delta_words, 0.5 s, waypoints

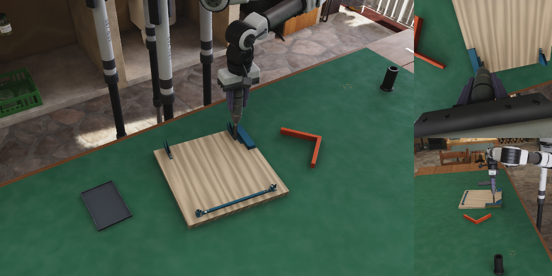R 90 739 969, 0 100 0, -92 0 -39, 35. Base. Camera 896, 0 67 74, 100 0 0

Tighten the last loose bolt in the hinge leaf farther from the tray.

R up 17 away 1 close 35 B500500500
